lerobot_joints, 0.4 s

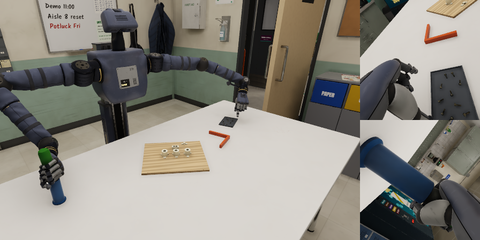R joints 58 96 -112 115 -60 -58 56, 433 -561 125, 61 -79 -6, 78 62 -6, 0, tips 35 65 102, 19 35 73, 5 33 73, -9 28 69, -21 29 69. L joints 78 71 -109 40 155 -77 -95, 462 590 73, -8 -16 -98, -65 76 -7, 72, tips 15 12 123, 15 -106 124, 7 -44 74, -10 -41 66, -21 -39 59. Torso joints 658. Camera 1186 -616 624, -66 63 -41, 69 73 0
{"right_j1.pos": 58.3, "right_j2.pos": 95.8, "right_j3.pos": -112.2, "right_j4.pos": 114.6, "right_j5.pos": -60.1, "right_j6.pos": -58.2, "right_j7.pos": 56.3, "right_grip.pos": 0, "right_thumb_x.pos": 35.2, "right_thumb_y.pos": 64.8, "right_thumb_z.pos": 102.2, "right_index_x.pos": 19.0, "right_index_y.pos": 34.5, "right_index_z.pos": 73.1, "right_middle_x.pos": 5.4, "right_middle_y.pos": 32.9, "right_middle_z.pos": 72.7, "right_ring_x.pos": -8.5, "right_ring_y.pos": 28.0, "right_ring_z.pos": 68.6, "right_little_x.pos": -21.3, "right_little_y.pos": 28.7, "right_little_z.pos": 69.0, "left_j1.pos": 77.9, "left_j2.pos": 70.7, "left_j3.pos": -109.2, "left_j4.pos": 39.6, "left_j5.pos": 155.0, "left_j6.pos": -77.1, "left_j7.pos": -94.6, "left_grip.pos": 75, "left_thumb_x.pos": 14.6, "left_thumb_y.pos": 12.0, "left_thumb_z.pos": 122.7, "left_index_x.pos": 15.3, "left_index_y.pos": -105.7, "left_index_z.pos": 123.7, "left_middle_x.pos": 6.5, "left_middle_y.pos": -43.6, "left_middle_z.pos": 73.8, "left_ring_x.pos": -10.1, "left_ring_y.pos": -40.5, "left_ring_z.pos": 66.0, "left_little_x.pos": -21.5, "left_little_y.pos": -38.9, "left_little_z.pos": 59.4, "t1.pos": 657.8}

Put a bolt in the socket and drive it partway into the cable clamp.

{"right_j1.pos": 58.1, "right_j2.pos": 95.5, "right_j3.pos": -112.5, "right_j4.pos": 115.3, "right_j5.pos": -60.2, "right_j6.pos": -59.4, "right_j7.pos": 56.8, "right_grip.pos": 0, "right_thumb_x.pos": 32.8, "right_thumb_y.pos": 75.8, "right_thumb_z.pos": 94.8, "right_index_x.pos": 19.2, "right_index_y.pos": 45.7, "right_index_z.pos": 58.0, "right_middle_x.pos": 4.8, "right_middle_y.pos": 43.2, "right_middle_z.pos": 52.0, "right_ring_x.pos": -9.6, "right_ring_y.pos": 42.1, "right_ring_z.pos": 48.8, "right_little_x.pos": -20.9, "right_little_y.pos": 39.2, "right_little_z.pos": 44.5, "left_j1.pos": 77.8, "left_j2.pos": 70.6, "left_j3.pos": -109.2, "left_j4.pos": 39.5, "left_j5.pos": 155.1, "left_j6.pos": -77.2, "left_j7.pos": -94.7, "left_grip.pos": 75, "left_thumb_x.pos": 14.7, "left_thumb_y.pos": 12.1, "left_thumb_z.pos": 122.6, "left_index_x.pos": 15.2, "left_index_y.pos": -105.5, "left_index_z.pos": 123.6, "left_middle_x.pos": 6.5, "left_middle_y.pos": -43.7, "left_middle_z.pos": 73.9, "left_ring_x.pos": -10.1, "left_ring_y.pos": -40.6, "left_ring_z.pos": 65.5, "left_little_x.pos": -21.5, "left_little_y.pos": -38.9, "left_little_z.pos": 59.4, "t1.pos": 657.7}
